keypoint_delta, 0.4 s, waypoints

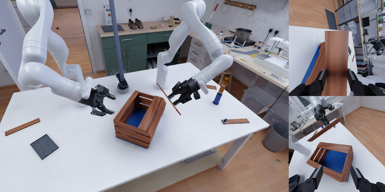R -141 481 507, 71 65 27, 1 37 -93, 66. L 171 531 608, -77 58 -28, -60 -80 -2, 48. Camera 807, 2 64 77, 100 -3 0

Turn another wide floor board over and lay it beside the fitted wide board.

R530526483548396488530467543 L447500475492423486443426486
